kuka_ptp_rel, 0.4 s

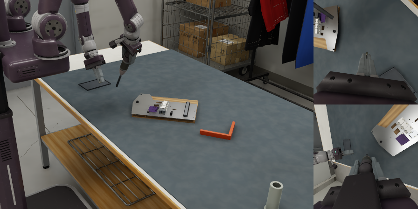R joints 6 13 47 95 65 34 -73, 434 -119 261, 19 48 -86, 19 -87 -45, 36. L joints 6 51 44 79 82 31 -48, 414 111 76, 6 -50 -86, -61 67 -43, 2. Torso joints 819. Base. Camera -430 -1482 845, 54 71 -45, 80 -59 2

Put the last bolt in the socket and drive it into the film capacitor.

R: PTP_REL {A1 -1.31, A2 0.11, A3 1.26, A4 -0.55, A5 2.20, A6 -0.56, A7 -1.16}
R: GRIP(26.1)
L: PTP_REL {A1 -2.57, A2 5.61, A3 -5.33, A4 2.71, A5 7.90, A6 7.52, A7 19.86}
L: GRIP(0.0)
